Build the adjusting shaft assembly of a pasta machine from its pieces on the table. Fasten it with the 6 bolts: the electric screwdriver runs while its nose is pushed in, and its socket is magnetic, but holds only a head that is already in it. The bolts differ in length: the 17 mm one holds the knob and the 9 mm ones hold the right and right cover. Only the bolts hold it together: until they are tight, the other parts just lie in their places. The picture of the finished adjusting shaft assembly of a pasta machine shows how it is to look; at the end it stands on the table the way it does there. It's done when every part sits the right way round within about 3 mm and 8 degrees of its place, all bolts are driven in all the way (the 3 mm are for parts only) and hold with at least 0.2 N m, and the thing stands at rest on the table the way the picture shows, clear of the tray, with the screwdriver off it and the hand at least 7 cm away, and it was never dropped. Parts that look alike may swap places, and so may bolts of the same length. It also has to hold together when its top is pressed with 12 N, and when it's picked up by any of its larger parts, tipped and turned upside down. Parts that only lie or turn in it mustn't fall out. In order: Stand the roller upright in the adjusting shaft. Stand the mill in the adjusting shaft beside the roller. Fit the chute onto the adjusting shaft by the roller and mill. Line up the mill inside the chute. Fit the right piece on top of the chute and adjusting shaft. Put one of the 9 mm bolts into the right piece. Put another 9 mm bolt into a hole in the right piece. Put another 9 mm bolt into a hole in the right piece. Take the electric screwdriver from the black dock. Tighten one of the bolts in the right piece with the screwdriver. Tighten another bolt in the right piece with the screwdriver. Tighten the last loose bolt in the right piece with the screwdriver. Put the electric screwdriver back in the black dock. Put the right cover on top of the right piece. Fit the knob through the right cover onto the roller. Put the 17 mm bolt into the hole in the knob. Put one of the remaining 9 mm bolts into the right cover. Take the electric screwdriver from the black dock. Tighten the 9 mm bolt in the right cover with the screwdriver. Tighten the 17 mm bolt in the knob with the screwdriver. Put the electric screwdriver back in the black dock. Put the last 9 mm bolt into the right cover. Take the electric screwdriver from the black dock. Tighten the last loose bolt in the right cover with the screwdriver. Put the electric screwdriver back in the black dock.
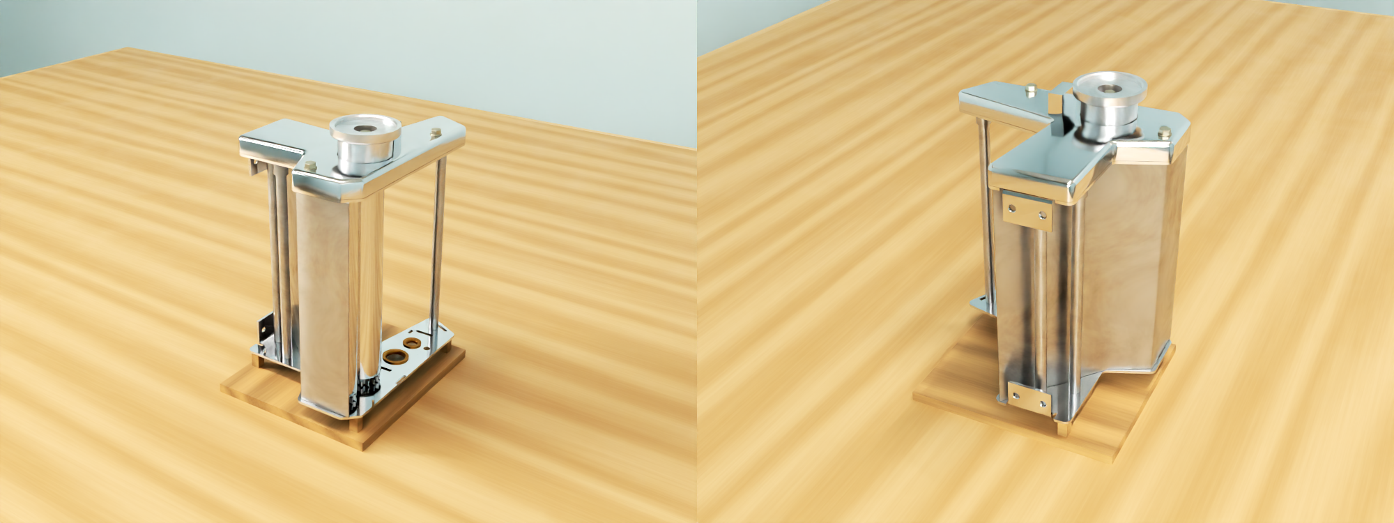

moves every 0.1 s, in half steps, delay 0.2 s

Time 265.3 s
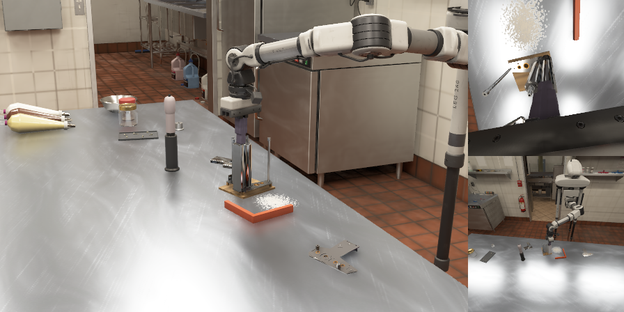C517 R504624671500600500425499434000e578545623

hold
hold
R500502500
hold
hold
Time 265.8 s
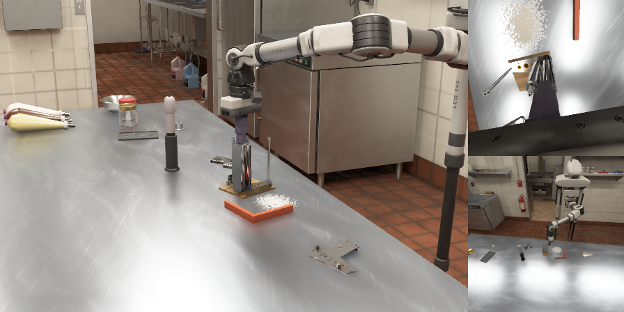C517 R504624671500600500425499434000e578545623

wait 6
R500502500
hold
R502504500
hold
R500504500
hold
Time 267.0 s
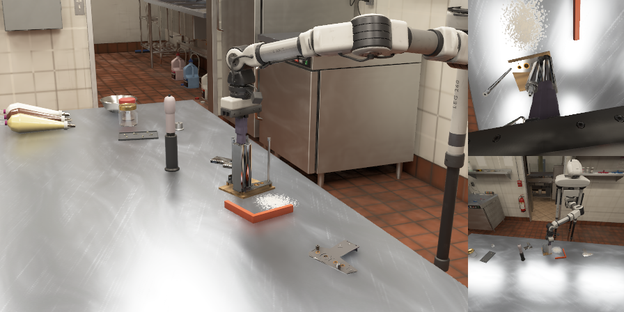C517 R504624671500600500425499434000e578545623

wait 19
R502504498
R504502498
R504502496
R504502496
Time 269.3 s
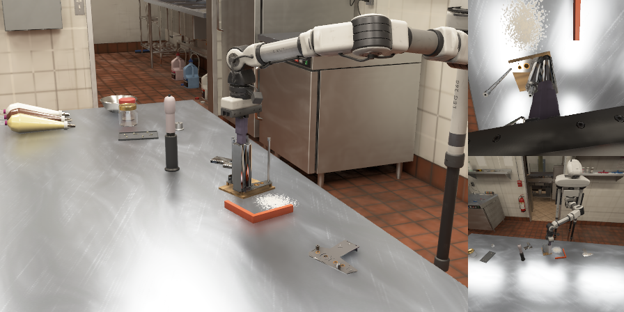C517 R504624671500600500425499434000e578545623

hold
R502502498
hold
hold
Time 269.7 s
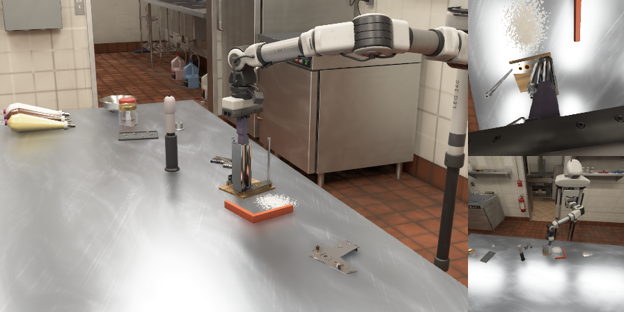C517 R505624670500600500425499434000e579545622

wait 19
R500502498
R500502496
R500502494
hold
hold
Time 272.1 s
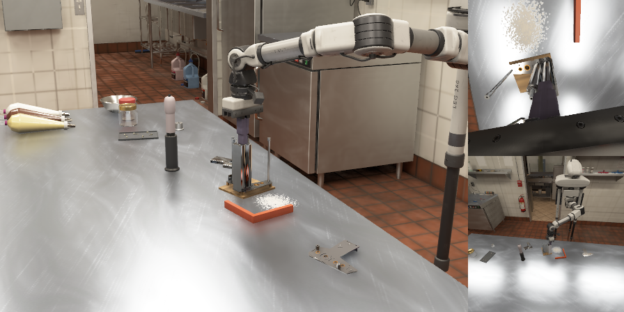C517 R505624669500600500425499434000e579545622

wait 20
R500502500
hold
R502500500
hold
hold
R500502500
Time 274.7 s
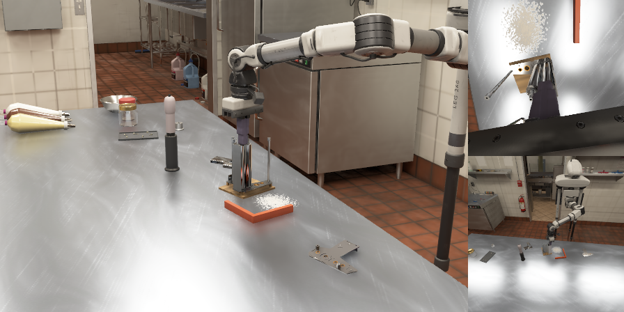C517 R505624669500600500425499434000e579545622

hold
hold
hold
Re500510498
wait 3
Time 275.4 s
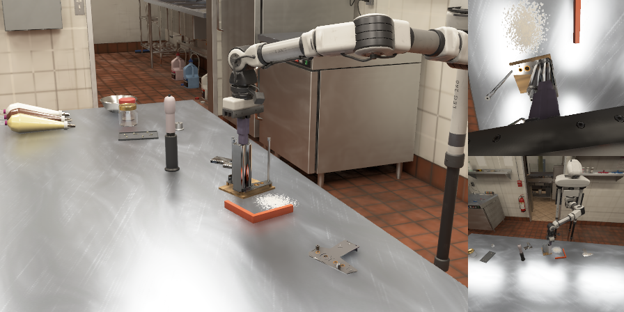C517 R505624669500600500425499434000e579545621

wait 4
R500500500
R500496500
R500488500
R500474500
R500468494
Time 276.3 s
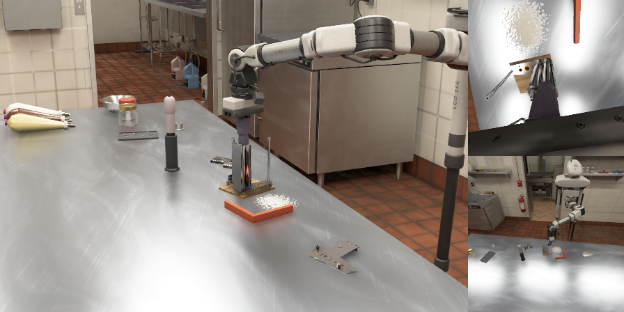C517 R505624669500600500425499434000e580546621

R500468486
R501474478
R501482474
R499490480
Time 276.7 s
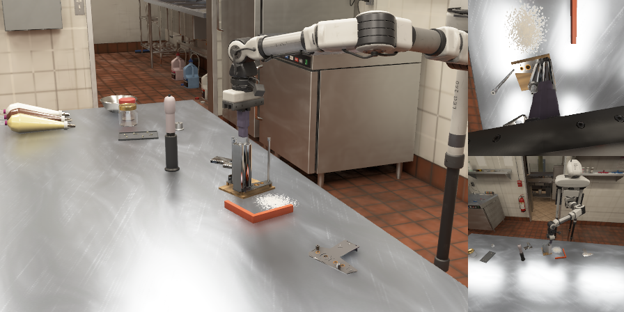C517 R505618668500600499425499434000e581543621

R500496490
hold
hold
hold
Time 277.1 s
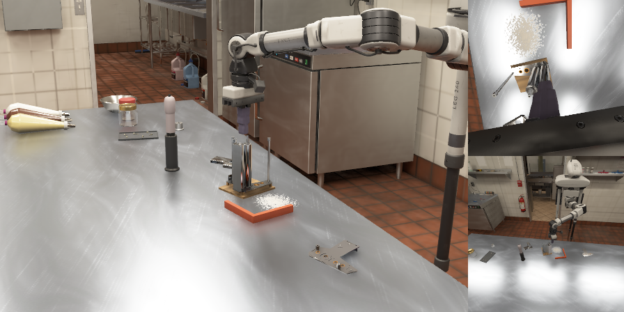C517 R505615664500600500425499434000e582541619

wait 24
R498502508
R497506518
R495508526502500498500
R493510528
R495516522500500500500
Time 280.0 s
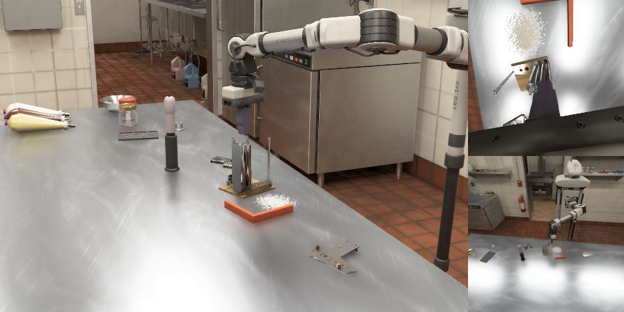C517 R505616666500600500425500434000e581542620

R497524516
R498528510
R498526504
R498518500
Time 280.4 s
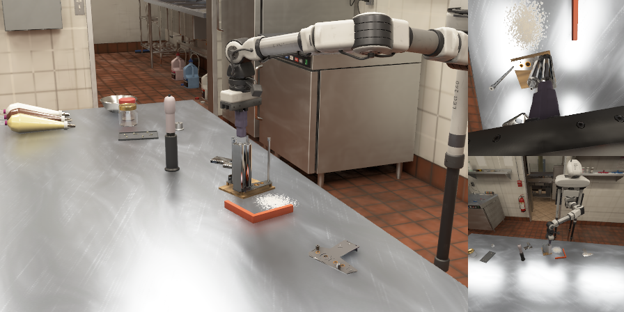C517 R504620671500600500425500434000e579544623

hold
hold
hold
hold
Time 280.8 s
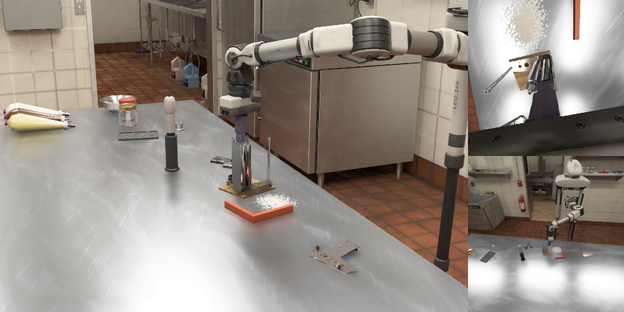C517 R503623671500600500425500434000e578546623

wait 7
R500502500
R500504500
hold
R500504498
hold
R502504500
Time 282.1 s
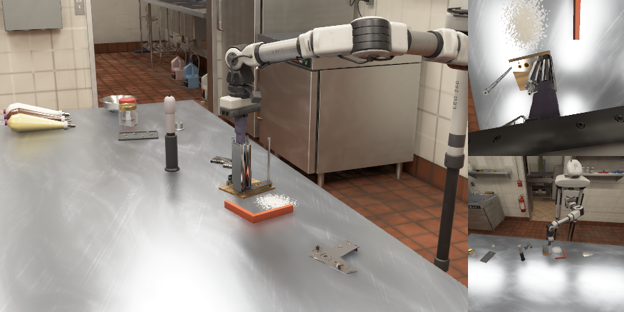C517 R503623671500600500425500434000e578546623

hold
R500500500
hold
hold
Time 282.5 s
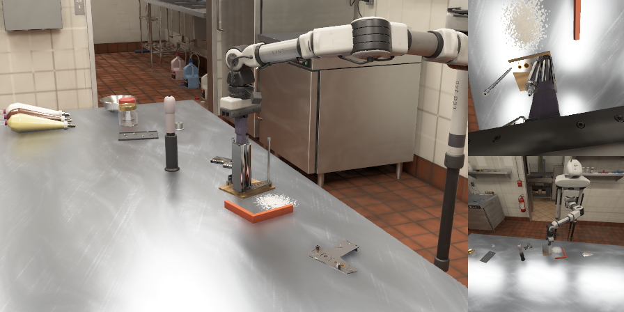C517 R504624671500600500425500434000e578547623

hold
hold
hold
hold
hold
hold
hold
hold
hold
R500502500
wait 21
R500502498
R500502496
R500502494
R500502492
R500502492
hold
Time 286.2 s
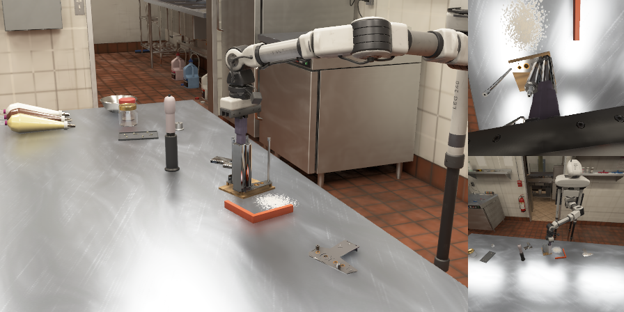C517 R504624670500600500425500434000e578547623

hold
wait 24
R500498500
R500496500
R500484500
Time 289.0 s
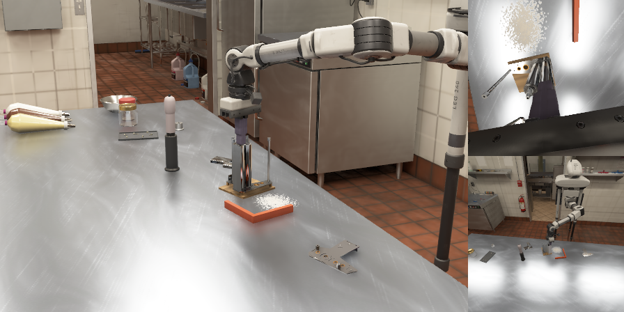C517 R504624669500600500425500434000e579547622

R500472498
R502466492
R505470484
R507478478
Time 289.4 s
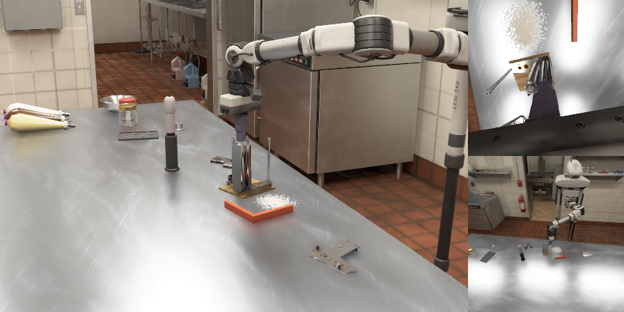C517 R504621669500600500425500434000e579545622

R507486476
R505490482
R504496492500502500500
hold
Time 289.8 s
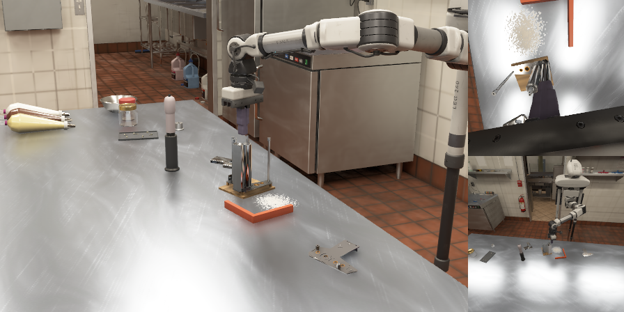C517 R505616665500600500425500434000e582542619

hold
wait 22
R498500500
R496502508
R495506518
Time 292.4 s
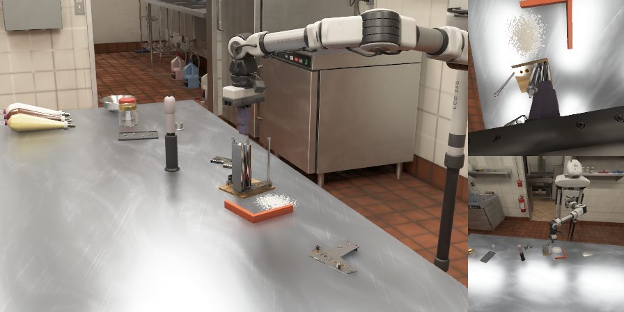C517 R505615664500600500425500434000e582542618

R491508526
R491510526
R493518520
R496526512
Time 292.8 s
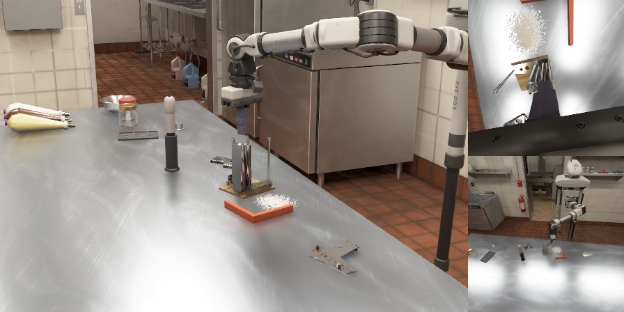C517 R504616667500600500425500434000e581543621

R498528506
R500526502
R500516502
hold
